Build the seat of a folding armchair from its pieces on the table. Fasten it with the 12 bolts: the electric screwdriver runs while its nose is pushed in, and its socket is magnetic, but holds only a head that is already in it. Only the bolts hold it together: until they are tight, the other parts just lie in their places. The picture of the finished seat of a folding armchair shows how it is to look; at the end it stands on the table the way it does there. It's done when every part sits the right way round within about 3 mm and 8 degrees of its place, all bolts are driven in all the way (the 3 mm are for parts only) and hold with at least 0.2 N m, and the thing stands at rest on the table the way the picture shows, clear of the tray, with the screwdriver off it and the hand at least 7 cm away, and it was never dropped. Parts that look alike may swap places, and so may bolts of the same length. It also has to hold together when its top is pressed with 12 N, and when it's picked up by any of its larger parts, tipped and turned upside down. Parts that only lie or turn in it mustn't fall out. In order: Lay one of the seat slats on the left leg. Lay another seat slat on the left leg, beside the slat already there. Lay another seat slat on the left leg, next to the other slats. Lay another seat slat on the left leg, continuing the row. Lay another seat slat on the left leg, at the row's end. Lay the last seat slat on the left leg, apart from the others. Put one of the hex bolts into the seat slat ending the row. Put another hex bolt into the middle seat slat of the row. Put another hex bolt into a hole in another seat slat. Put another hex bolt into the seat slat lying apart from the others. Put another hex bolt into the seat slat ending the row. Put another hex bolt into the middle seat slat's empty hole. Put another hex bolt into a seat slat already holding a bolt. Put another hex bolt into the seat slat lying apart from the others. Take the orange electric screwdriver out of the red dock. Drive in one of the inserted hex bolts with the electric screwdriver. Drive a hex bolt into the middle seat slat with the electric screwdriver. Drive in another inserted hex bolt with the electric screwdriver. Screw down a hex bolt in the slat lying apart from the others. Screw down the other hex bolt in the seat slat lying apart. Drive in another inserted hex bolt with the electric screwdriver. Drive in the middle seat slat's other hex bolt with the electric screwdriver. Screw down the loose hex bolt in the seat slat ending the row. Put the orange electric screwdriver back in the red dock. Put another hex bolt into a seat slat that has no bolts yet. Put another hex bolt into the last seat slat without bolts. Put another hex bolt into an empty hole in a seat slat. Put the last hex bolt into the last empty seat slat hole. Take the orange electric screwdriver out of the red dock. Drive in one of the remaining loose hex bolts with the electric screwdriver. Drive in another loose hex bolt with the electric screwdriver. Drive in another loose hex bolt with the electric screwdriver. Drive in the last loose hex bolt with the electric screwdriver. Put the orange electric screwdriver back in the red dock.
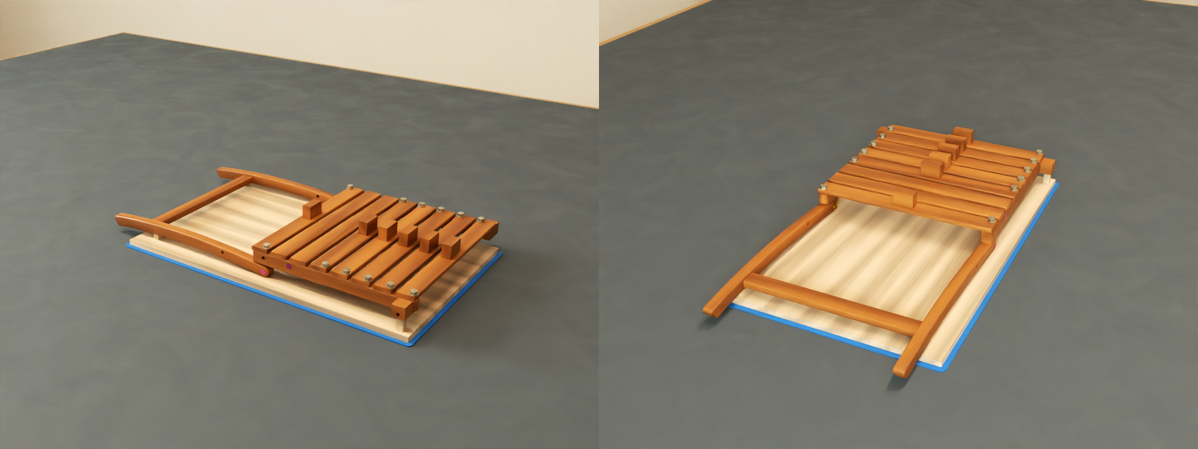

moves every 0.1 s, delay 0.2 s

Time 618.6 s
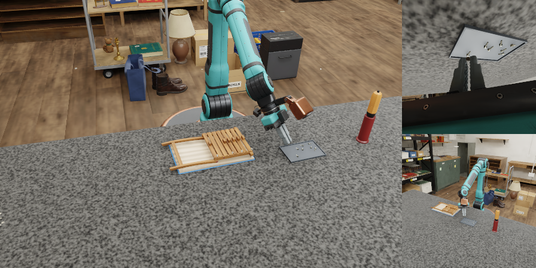C536 R584704514543581460569500572006

R484498508506528504500
R484498509507530504500
R482499511508532503500
R482499512509534503500
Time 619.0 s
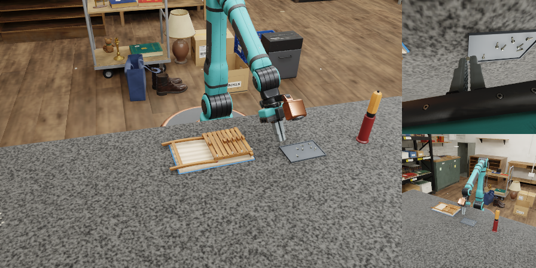C536 R578703516522587455590500543006

R481499513510534502500
R482498513510534501500
R482498513511535499500
R483498513510535498500
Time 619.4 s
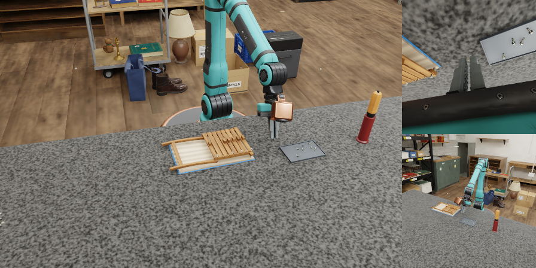C536 R571703521500592460600500500006

R483498514510535497500
R484497514510534496500
R484498515510534495500
R485498515509534494500
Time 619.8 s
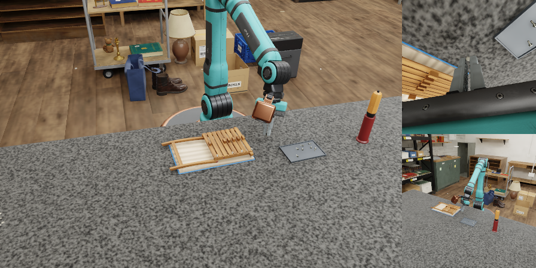C536 R565702525489596474590499456006

R486498514508535494500
R487497513507535493500
R487497513506534492500
R487497513505534491500
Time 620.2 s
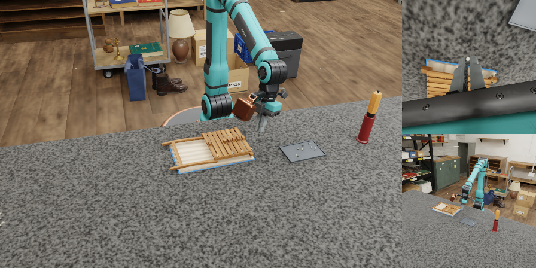C536 R559702531488599490561499421006

R488497512504534491500
R488497511503534491500
R488497511502534490500
R488497511500534490500
